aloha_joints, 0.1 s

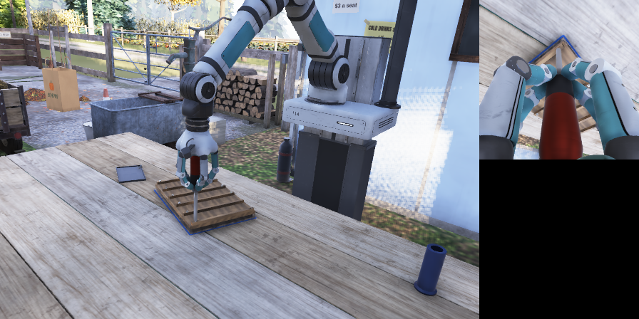R joints 6 42 93 -1 45 107, 638 -59 912, 0 -1 -100, -37 -93 1, 19, tips 0 -19 145, 17 -6 145, 10 14 145, -10 13 145, -16 -6 145. Torso joints 716. Base. Camera 1223 552 1293, -73 -59 -34, -64 77 5
[0.099, 0.727, 1.623, -0.015, 0.787, 1.864, 0.12, 0.000, -0.019, 0.145, 0.017, -0.006, 0.145, 0.010, 0.014, 0.145, -0.010, 0.013, 0.145, -0.016, -0.006, 0.145, 0.716, 0.000, 0.000, 0.000]

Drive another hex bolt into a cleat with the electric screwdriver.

[0.100, 0.734, 1.626, -0.014, 0.776, 1.864, 0.03, 0.001, 0.004, 0.130, -0.014, 0.002, 0.122, -0.003, -0.006, 0.129, 0.006, -0.012, 0.123, 0.013, 0.001, 0.125, 0.715, 0.000, 0.000, 0.000]
